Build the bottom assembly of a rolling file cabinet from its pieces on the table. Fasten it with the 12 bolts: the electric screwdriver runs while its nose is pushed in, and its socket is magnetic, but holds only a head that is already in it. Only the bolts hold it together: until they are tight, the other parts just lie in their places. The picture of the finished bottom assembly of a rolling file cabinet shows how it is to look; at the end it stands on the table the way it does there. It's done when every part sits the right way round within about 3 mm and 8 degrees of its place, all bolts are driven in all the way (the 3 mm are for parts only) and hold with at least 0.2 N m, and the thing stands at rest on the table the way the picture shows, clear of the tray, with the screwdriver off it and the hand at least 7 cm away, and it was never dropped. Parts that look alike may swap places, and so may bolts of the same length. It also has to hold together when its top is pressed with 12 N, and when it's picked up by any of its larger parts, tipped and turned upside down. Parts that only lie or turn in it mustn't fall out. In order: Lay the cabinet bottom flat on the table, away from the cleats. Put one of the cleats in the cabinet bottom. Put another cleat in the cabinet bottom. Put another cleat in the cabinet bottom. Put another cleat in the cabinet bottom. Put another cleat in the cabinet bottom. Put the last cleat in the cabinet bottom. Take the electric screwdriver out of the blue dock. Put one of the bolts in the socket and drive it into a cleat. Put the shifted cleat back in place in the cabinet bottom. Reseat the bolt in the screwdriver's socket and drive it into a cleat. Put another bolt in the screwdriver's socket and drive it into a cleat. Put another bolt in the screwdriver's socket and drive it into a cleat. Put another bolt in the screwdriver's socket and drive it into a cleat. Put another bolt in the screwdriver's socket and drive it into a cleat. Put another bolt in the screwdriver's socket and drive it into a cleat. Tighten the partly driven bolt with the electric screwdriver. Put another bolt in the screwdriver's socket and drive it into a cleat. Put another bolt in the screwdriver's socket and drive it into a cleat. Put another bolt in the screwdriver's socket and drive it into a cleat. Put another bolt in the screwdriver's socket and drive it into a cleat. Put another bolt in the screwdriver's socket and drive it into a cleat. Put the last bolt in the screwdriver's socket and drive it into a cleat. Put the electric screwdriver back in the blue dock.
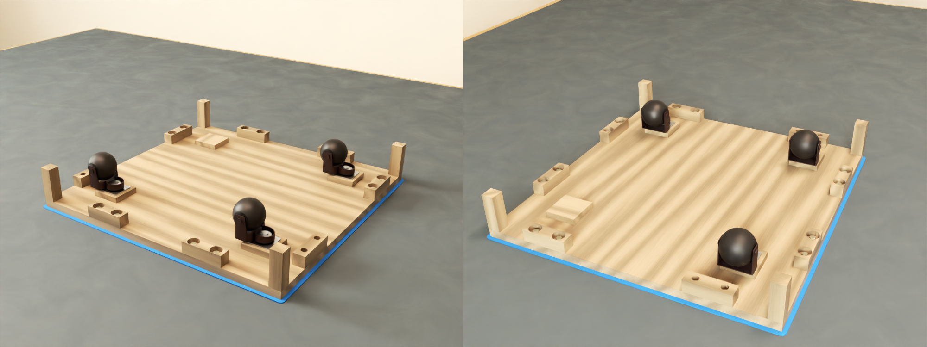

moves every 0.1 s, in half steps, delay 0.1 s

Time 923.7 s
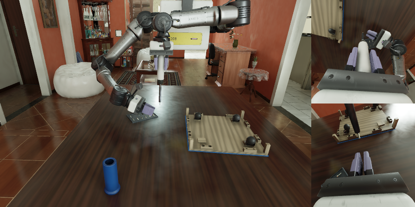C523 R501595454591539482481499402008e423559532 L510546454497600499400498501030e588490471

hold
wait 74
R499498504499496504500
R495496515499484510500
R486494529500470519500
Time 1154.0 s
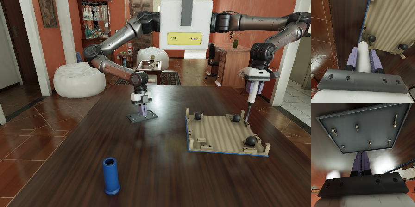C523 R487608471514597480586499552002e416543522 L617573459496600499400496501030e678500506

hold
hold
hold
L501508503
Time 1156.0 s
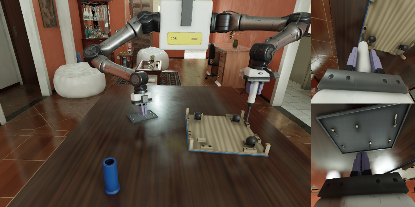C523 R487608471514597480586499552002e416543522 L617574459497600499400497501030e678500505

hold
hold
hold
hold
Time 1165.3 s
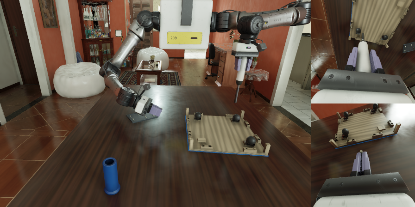C523 R510595451591538482481498402002e433568533 L596547458497600499400497504030e667488494

L396494489500506500500
L393498491500506500500e411496446
L392498494500506500500
L394500495500506500500
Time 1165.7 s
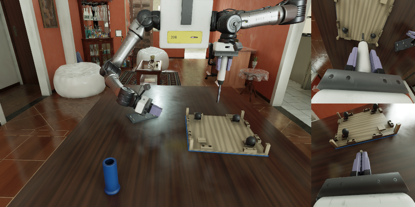C523 R510595451591538482481498402002e434567533 L575547456498600499400498508030e650486482

L396498494499506502500
L397500492499506502500e408500466
L398498490499506502500
L398498490498506499500
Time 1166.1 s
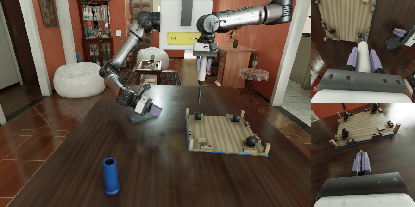C523 R509595451591538482481498402002e433568533 L553547455497600500401497513030e631487474

L398498490498506499500
L395496491500506500500e398502490
L395498491499506502500
L403500494
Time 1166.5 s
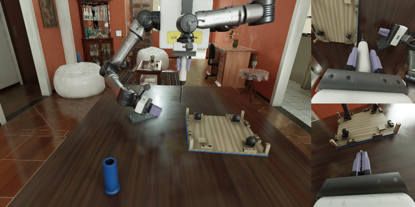C523 R510595451591538482481498402002e433567533 L532546453498600499401498517030e610488470

L413498495499504502500
L440504496500504500500
L469508498e465502503
L491508497
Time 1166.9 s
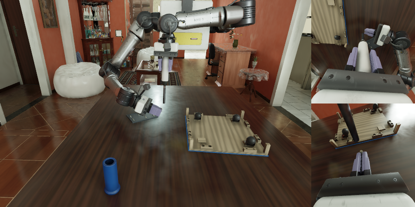C523 R509595451591538482481498402002e433568533 L514547452497600500402497520030e592490470

hold
hold
hold
hold
hold
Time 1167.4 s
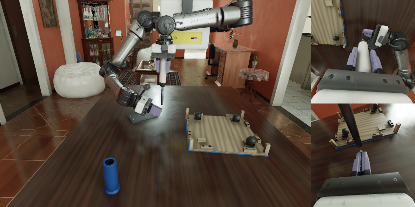C523 R510595451591538482481498402002e433568533 L513548452497600499402497520030e591490471

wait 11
L501504503
L501510503
L502516501
L500516500
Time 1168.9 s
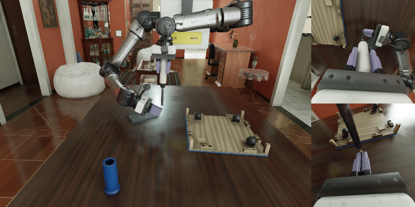C523 R510595451591538482481498402002e433568533 L513550452497600499402497520030e591491471

L498512499
R500498500 L498504499
hold
hold
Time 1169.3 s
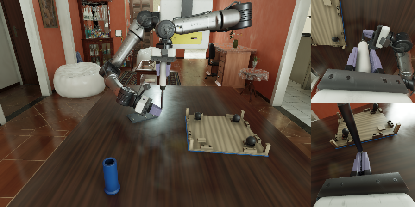C523 R510595451591538482481498402002e433568533 L513552452497600499402498520030e591492470

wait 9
L500500500
L500502500
L500504500
L498504499
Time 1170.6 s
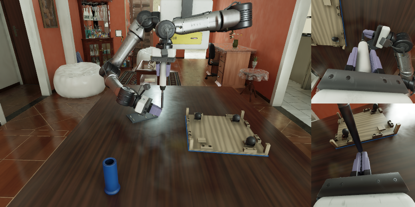C523 R510595451591538482481498402002e433567533 L513552452497600499402497520030e591493470

R500500500500498500500
R501500498500494500500 L501500498
R501500498500490500500
R501500498500490500500
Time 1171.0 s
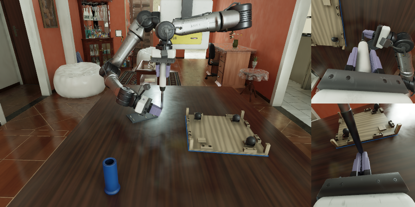C523 R510595451591538484484498401002e434567532 L513553452497600499402497520030e590493470

R500502500500498500500 L500498500
R499502502500508500500
R499502502500512500500
R500500500502512501500
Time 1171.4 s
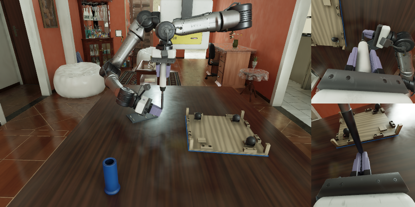C523 R510595451591538484483498401002e434567532 L513553452497600499402497520030e590493470

R500500500500512500500
R500498500500512500500
R500500500500506500500
R500502500500498500500
